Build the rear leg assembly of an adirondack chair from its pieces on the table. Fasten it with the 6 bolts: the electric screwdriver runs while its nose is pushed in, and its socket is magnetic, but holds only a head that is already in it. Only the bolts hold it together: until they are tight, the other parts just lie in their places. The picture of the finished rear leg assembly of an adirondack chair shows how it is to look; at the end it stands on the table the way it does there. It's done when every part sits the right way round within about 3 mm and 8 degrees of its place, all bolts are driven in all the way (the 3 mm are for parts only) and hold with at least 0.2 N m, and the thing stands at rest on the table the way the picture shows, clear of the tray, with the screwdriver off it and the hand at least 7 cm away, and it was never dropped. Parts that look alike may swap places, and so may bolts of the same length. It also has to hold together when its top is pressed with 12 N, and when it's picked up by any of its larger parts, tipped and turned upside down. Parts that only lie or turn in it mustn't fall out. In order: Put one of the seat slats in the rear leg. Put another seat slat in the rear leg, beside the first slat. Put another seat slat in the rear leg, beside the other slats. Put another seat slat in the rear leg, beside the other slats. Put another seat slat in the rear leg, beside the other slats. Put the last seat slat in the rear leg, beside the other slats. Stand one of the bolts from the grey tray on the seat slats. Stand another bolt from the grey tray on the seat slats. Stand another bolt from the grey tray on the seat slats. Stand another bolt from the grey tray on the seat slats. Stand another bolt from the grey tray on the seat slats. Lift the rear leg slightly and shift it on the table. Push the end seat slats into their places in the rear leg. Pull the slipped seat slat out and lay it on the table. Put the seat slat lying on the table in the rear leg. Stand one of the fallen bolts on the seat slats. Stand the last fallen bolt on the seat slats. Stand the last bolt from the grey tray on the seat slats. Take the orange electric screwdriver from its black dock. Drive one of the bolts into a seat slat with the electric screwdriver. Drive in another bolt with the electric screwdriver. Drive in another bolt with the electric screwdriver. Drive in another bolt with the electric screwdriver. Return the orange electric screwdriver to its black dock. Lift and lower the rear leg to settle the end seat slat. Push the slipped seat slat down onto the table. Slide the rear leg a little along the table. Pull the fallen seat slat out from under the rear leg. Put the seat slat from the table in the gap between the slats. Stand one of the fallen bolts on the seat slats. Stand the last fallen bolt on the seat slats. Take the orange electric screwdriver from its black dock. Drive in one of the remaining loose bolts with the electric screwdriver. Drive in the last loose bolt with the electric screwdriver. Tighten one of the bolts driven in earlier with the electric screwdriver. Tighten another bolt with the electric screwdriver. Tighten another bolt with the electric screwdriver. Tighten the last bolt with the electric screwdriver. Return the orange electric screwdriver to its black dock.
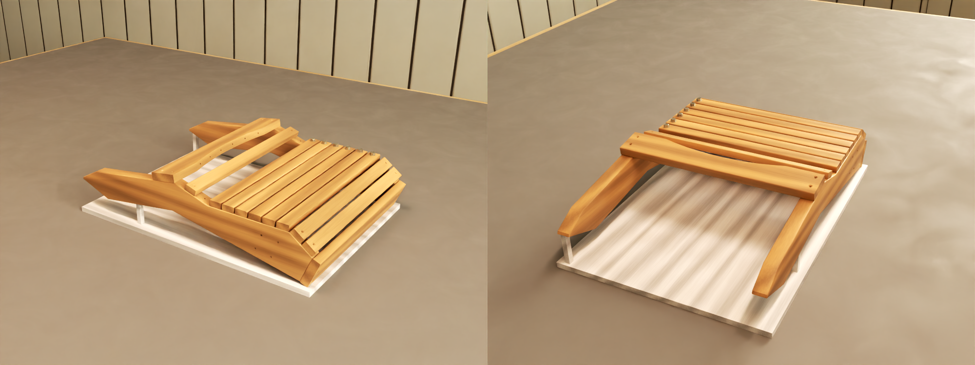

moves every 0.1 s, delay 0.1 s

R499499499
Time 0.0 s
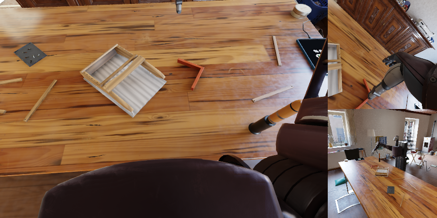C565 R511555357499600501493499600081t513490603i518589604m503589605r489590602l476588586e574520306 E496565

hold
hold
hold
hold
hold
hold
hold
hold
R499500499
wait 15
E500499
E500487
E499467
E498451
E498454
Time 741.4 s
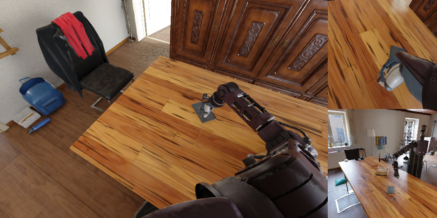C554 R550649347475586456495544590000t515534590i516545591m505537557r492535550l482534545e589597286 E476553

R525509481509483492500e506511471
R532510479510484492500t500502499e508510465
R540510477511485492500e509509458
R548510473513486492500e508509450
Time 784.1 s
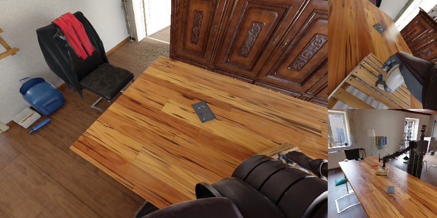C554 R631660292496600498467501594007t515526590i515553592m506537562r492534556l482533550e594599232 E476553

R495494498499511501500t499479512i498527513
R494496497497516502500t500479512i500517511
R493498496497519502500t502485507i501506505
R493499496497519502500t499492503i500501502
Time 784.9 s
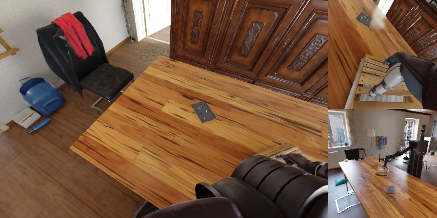C554 R627658290490599495506506600053t512495605i512583606m506537562r492534556l482533550e589600222 E476553

R493500495498519503500
R493499495498519503500
R494498495498520503500
R494498496499520503500
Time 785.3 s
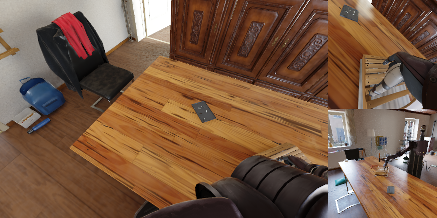C554 R625658288485599495531509595053t512495605i513583605m506537562r492534556l482533550e585601218 E476553

R494499495499520503500
R493499495499519503500
R493499495499519504500
R493499496499519504500
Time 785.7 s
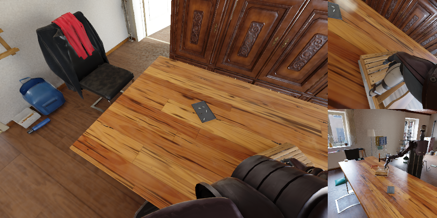C554 R622658286480598499555512583053t512495605i513583605m506537562r492534556l482533550e580604215 E476553

R493499496499519504500
R493499495500519503500
R493499495500519503500
R494499496500517503500
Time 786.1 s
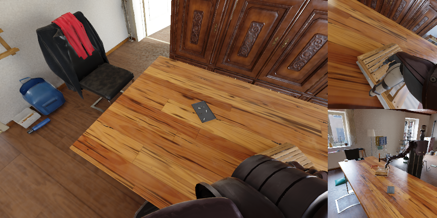C554 R620657284475597504574516566053t512495605i513583605m506537562r492534556l482533550e574608214 E476553

R495499497500512502500
R497499499500507501500
hold
hold
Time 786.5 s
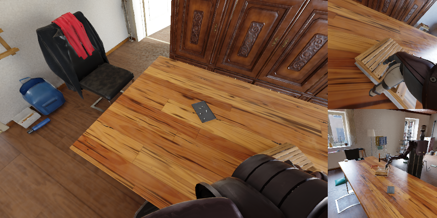C554 R618657283473596509584518552053t512495605i513583605m506537562r492534556l482533550e570610214 E476553

R499500500500500500500
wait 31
R499501501
R499503501
R498505501500500501500
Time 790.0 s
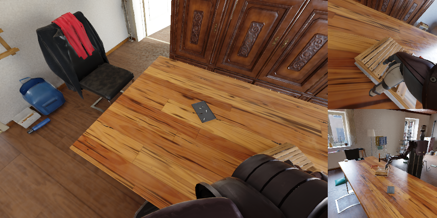C554 R618658283473596509584519551053t512495605i513583605m506537562r492534556l482533550e570611214 E476553

R498506500
R498507500500500501500
R499506501501500501500
R499504502
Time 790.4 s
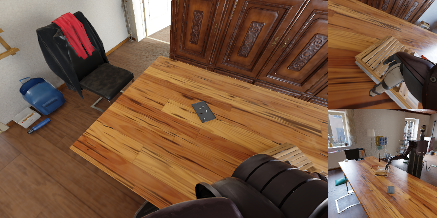C554 R618660283472595509584520551053t512495605i513583605m506537562r492534556l482533550e570611215 E476553

R499502503
R498500503
hold
R498499502
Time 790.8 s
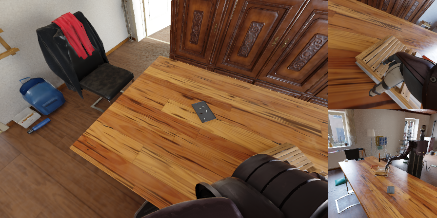C554 R618661284471595510584520551053t512495605i513583605m506537562r492534556l482533550e570612216 E476553

R498499501
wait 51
R499500501
hold
hold
hold
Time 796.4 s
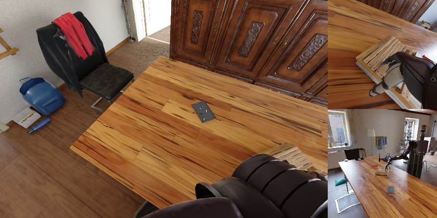C554 R618661284471595510584520551053t512495605i513583605m506537562r492534556l482533550e570612216 E476553

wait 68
R498500501
hold
hold
hold
hold
hold
hold
hold
hold
hold
hold
hold
hold
hold
hold
hold
hold
hold
hold
hold
hold
hold
hold
hold
hold
hold
hold
hold
hold
hold
hold
hold
hold
hold
hold
hold
hold
hold
hold
hold
hold
hold
hold
hold
hold
hold
hold
hold
hold
hold
hold
hold
hold
hold
hold
hold
hold
hold
R499500501
hold
hold
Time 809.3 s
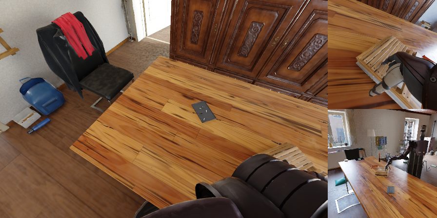C554 R617661284471595510584520551053t512495605i513583605m506537562r492534556l482533550e569612216 E476553

hold
hold
hold
hold
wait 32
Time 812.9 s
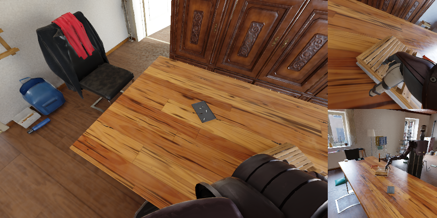C554 R618661284471595510584520551053t512495605i513583605m506537562r492534556l482533550e569612216 E476553

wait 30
R499499499
R500500499
R500501499
hold
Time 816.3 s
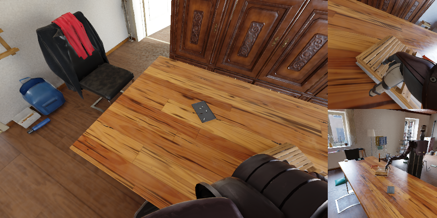C554 R618661284471595510584520551053t512495605i513583605m506537562r492534556l482533550e569612216 E476553

hold
hold
R498499501
R497500501
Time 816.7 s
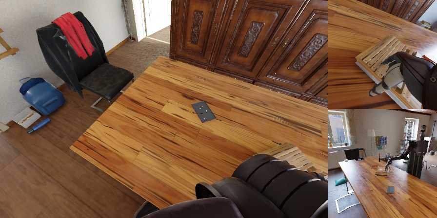C554 R618662284471595510584520551053t512495605i513583605m506537562r492534556l482533550e569612216 E476553

R498500502
R498500502
R499499502
hold
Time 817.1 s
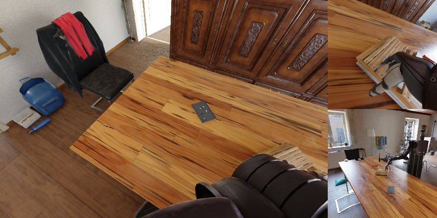C554 R617662284471595510584520551053t512495605i513583605m506537562r492534556l482533550e569612216 E476553

hold
hold
hold
hold
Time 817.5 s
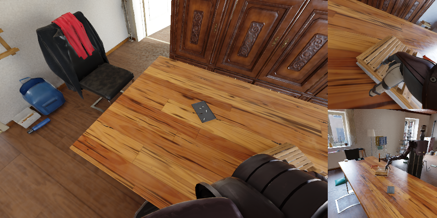C554 R617662285471595510584520551053t512495605i513583605m506537562r492534556l482533550e569612216 E476553

hold
hold
hold
hold
hold
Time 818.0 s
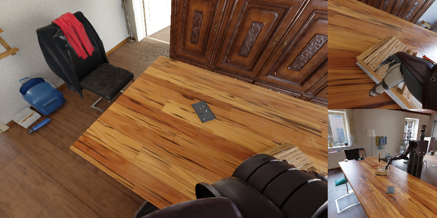C554 R617662285471595510584520551053t512495605i513583605m506537562r492534556l482533550e569612216 E476553

hold
hold
hold
hold
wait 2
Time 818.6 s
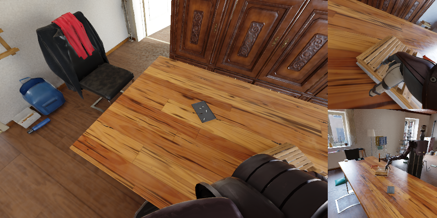C554 R617662285471595510584520551053t512495605i513583605m506537562r492534556l482533550e569612216 E476553

hold
hold
hold
hold
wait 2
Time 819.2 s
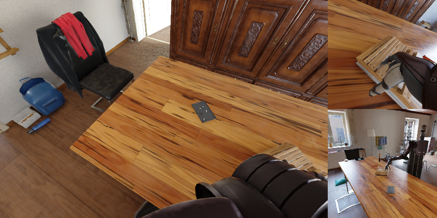C554 R617662285471595510584520551053t512495605i513583605m506537562r492534556l482533550e569612216 E476553

hold
hold
hold
hold
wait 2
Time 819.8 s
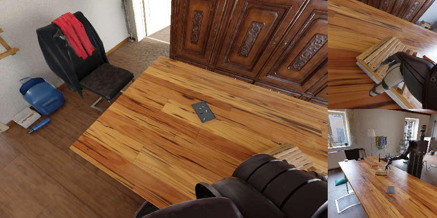C554 R617662285471595510584520551053t512495605i513583605m506537562r492534556l482533550e569612216 E476553

hold
hold
hold
hold
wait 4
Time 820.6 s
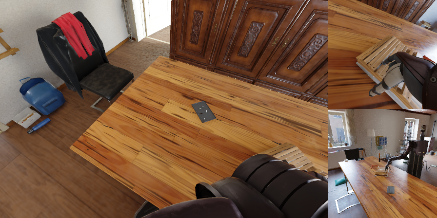C554 R617662285471595510584520551053t512495605i513583605m506537562r492534556l482533550e569612216 E476553

hold
hold
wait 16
R499499500
R499498499
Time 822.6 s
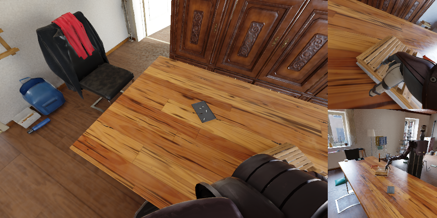C554 R617662285471595510584520551053t512495605i513583605m506537562r492534556l482533550e569612216 E476553

R500496499
R500494498
R501491497
R502491492497502499500e505493493
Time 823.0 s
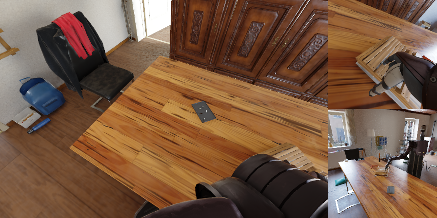C554 R618660284471595510584520551053t512495605i513583605m506537562r492534556l482533550e570611216 E476553

R502492488494505497500e508489490
R502495484491508496500e510487489
R501498483489511496500e510487490
R501500485489510496500e509489494
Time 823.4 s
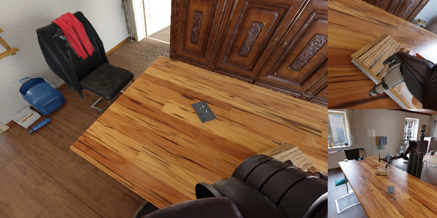C554 R619657280474597505587521545053t512495605i513583605m506537562r492534556l482533550e572608212 E476553

R500500490492507497500e508491496
R499500495495504498500
R499499498
hold
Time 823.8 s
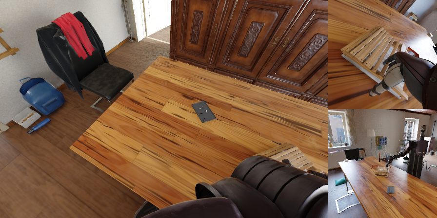C554 R620658275479598497592521533053t512495605i513583605m506537562r492534556l482533550e575604210 E476553

hold
hold
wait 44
R498501500e502497499
R498502500
